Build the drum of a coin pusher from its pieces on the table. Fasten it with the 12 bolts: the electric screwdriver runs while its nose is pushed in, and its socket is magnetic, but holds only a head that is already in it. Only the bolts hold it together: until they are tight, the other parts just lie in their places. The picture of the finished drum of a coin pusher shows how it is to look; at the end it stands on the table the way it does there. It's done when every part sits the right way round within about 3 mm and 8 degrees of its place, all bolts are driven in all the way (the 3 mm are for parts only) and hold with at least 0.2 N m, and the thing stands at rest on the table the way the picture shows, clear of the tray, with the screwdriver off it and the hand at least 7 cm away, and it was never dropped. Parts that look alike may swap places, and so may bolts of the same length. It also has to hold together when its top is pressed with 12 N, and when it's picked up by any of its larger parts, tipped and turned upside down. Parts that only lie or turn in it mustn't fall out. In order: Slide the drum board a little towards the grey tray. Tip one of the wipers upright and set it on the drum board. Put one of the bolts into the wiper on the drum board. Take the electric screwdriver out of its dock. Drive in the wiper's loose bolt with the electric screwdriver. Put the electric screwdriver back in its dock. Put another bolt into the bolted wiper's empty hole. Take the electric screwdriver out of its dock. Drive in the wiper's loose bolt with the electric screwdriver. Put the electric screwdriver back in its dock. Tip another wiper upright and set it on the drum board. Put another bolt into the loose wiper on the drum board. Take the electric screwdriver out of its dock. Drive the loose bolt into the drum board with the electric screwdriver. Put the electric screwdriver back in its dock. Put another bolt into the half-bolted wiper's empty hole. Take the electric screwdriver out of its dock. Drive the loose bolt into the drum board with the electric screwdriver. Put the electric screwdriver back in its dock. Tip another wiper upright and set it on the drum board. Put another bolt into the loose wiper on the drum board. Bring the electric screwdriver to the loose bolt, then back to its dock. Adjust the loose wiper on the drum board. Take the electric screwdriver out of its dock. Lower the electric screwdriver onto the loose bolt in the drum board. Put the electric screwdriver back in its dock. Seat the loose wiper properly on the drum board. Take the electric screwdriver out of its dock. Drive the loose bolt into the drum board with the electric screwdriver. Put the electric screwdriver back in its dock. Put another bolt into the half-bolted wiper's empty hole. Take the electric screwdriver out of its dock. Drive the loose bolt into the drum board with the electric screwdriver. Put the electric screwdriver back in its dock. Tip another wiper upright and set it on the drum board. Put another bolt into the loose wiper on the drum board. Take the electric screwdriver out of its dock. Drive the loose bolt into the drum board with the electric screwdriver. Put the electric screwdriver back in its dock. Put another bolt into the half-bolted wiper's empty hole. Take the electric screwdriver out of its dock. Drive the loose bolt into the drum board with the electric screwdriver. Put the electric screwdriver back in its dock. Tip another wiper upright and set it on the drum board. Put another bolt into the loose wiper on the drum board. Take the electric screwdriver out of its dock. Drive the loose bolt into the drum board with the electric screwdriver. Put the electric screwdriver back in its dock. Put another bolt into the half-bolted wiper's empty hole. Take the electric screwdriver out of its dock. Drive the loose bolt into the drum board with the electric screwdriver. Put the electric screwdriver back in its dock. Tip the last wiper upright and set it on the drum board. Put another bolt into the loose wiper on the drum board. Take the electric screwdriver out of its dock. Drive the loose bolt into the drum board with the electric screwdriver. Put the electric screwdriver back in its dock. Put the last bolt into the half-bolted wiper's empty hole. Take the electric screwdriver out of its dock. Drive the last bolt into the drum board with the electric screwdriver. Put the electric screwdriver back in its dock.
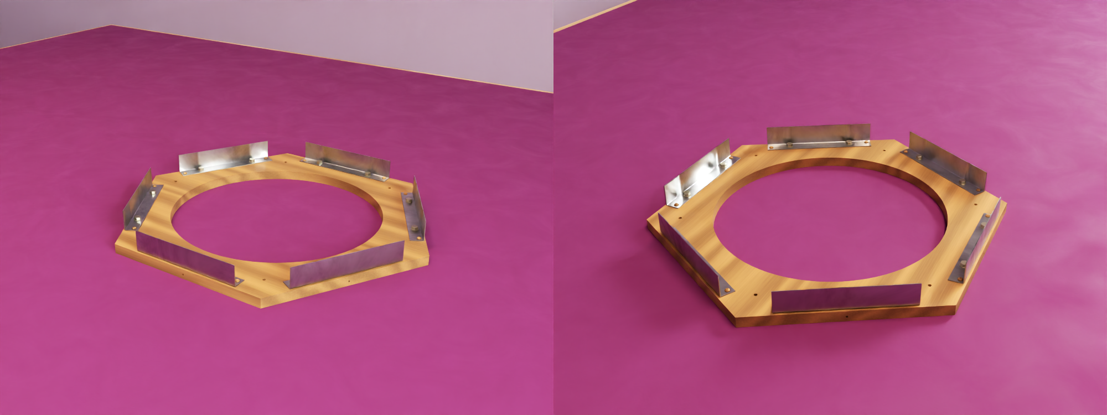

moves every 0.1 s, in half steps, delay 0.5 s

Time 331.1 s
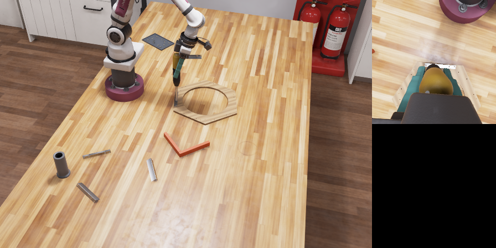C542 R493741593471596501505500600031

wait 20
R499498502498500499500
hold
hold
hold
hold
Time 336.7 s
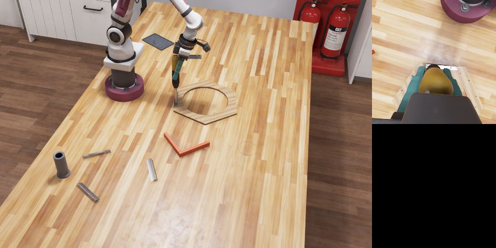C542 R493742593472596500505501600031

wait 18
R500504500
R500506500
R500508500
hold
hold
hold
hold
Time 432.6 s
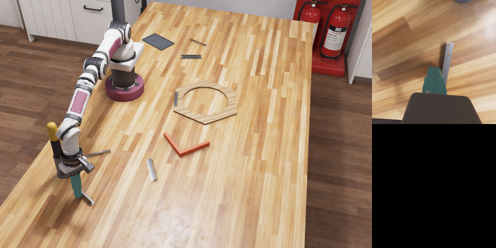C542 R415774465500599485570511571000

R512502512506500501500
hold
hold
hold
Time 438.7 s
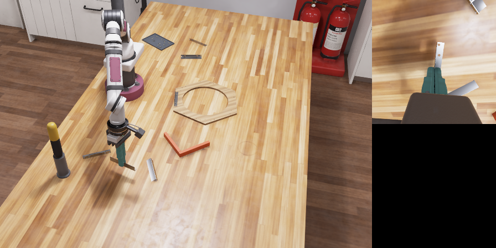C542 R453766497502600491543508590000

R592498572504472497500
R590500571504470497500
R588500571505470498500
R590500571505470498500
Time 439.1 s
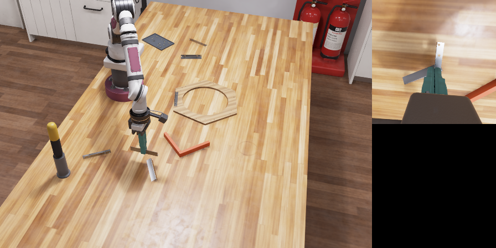C542 R471765512504600493523506597000

R590502571503472499500
R590502571503472499500
R590502571504472497500
R592502572505470498500
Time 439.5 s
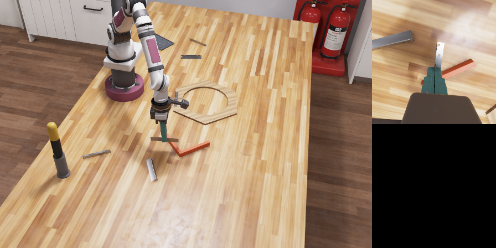C542 R489765527505600496503504600000

R591502574505472498500
R590500571504472497500
R592504572503474499500
R592508572503474499500
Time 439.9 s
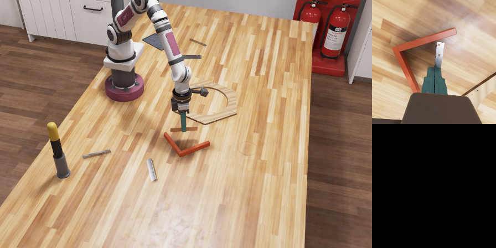C542 R507765541505600498483503599000

R582512565503482499500
R571516556502490496500
R545522535502496496500
R521528517
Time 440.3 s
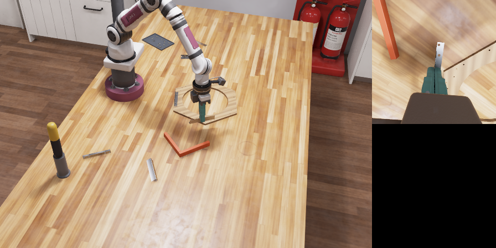C542 R522765554505600501467501594000

R505522504
R502510501
hold
hold
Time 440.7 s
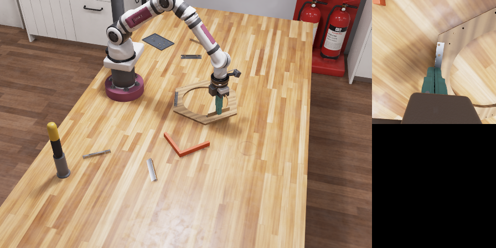C542 R540768568505600502454501589000

hold
hold
hold
hold
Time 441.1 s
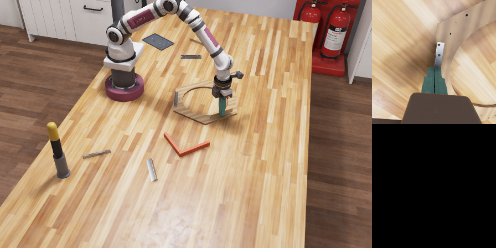C542 R541771569506600503454500589000

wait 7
R498508499
R496516498
R496516500
hold
R500500500
hold
hold
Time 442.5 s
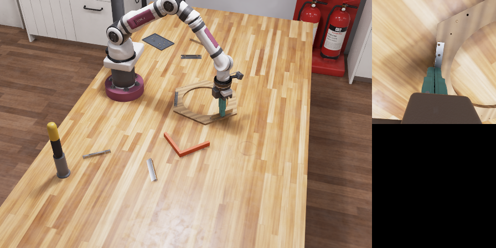C542 R541773569506600503454500589000

hold
hold
hold
hold
hold
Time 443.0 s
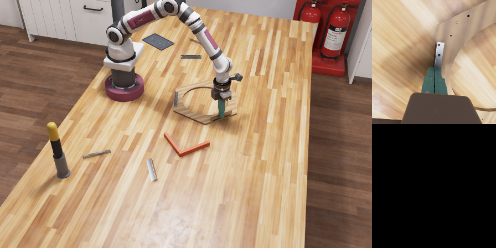C542 R541774569506600503454500589000

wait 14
R500502500
R500508500
R500510500
hold
hold
hold
hold
hold
hold
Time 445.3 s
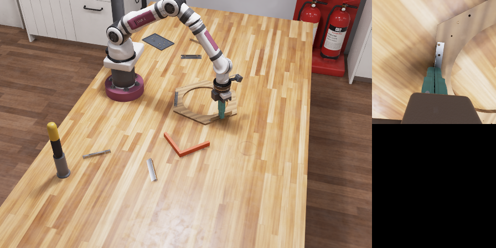C542 R541775569506600503454500589000

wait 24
R500504500500500500514
R500504500500500500512
hold
hold
hold
hold
R500494500
R500480500
R500472500
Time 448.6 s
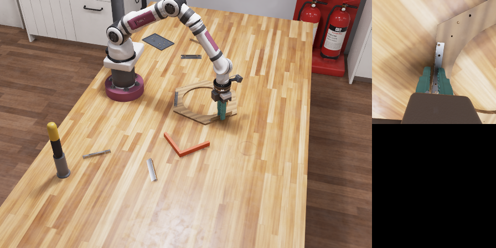C542 R541776569506600503454500589012

R500470500
R500478500
hold
hold
hold
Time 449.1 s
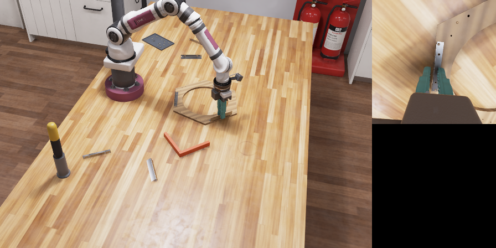C542 R541773569506600502454501589012

hold
hold
hold
hold
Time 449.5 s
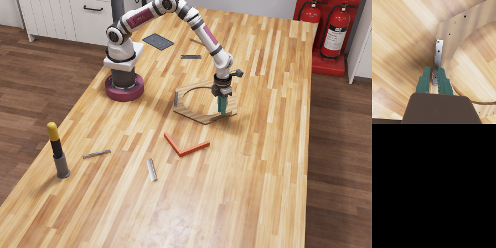C542 R541769569506600502454500589012

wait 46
R499500502
R493496514
R487492532500498500500
R474490559500490500500
R463494582500478500503
R456496597500468500500
R454498602501460503500
R453498604501456503496
R453498604501454503500
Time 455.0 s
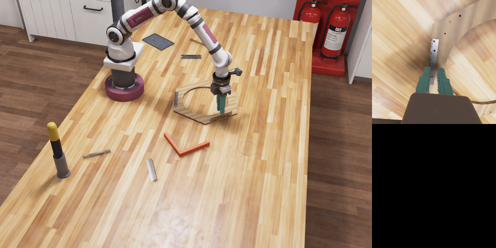C542 R539768573506600502453501588012

R454498607502454501500
R454500607502454501500
R452500606503454504500
R452498606503452504500
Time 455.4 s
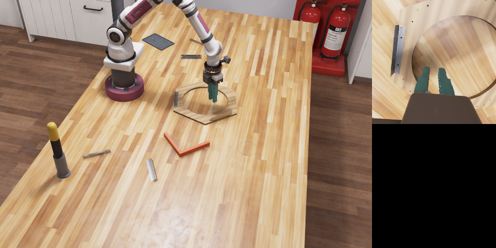C542 R530768593505600503433502575015

R452500606501452503500
R452502606502454501500
R452502606504454502500
R453500608504452502500
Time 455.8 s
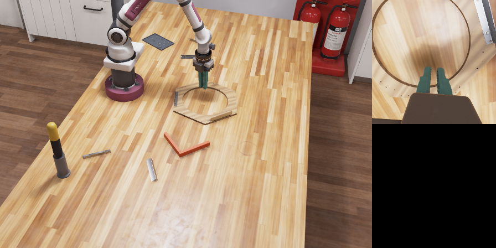C542 R521767614504600503413502550010

R451500608501452503500
R451500608501454503500
R454500607504454502500
R453500608504454502500
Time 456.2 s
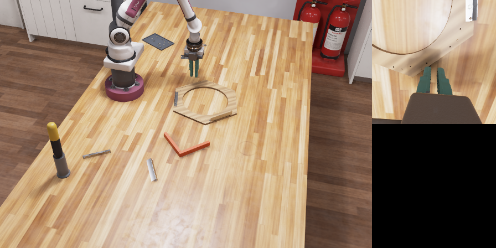C542 R511767636502600503402502519010

R453500608503452504500
R453500608503452504500
R453502608504454502500
R451502608502454501500
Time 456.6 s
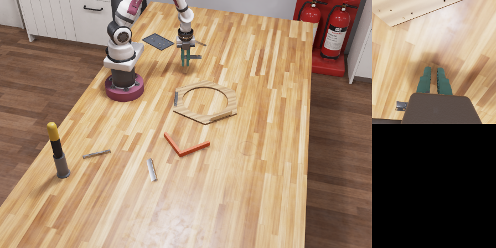C542 R501767657501600502401501486010

R451502608502454501500
R452502606503452504500
R453502608503452504500
R453502608502454501500
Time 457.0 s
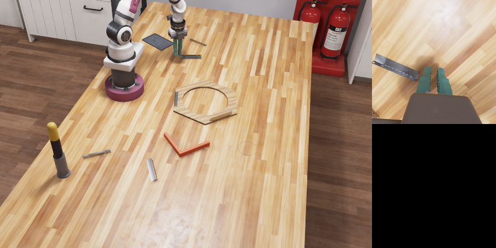C542 R492767679500600502411500454010

R453504608502456501500
R452504606504458502500
R456506597504468502500
R464508585502478501500
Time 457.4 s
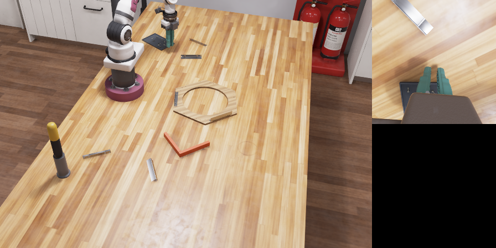C542 R483768700498600501431500428010

R475510563502488501500
R483510541
R490506522
hold
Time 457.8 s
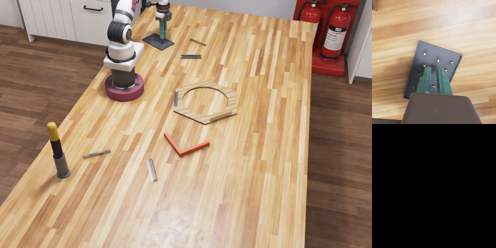C542 R474769721498600500455499411010

hold
hold
hold
hold
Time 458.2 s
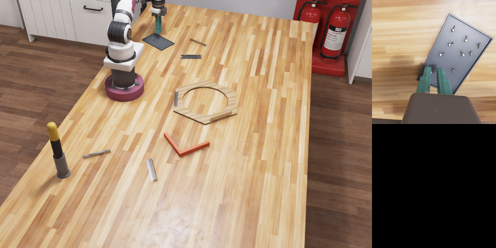C542 R469771732498600500462499408010

hold
hold
hold
hold
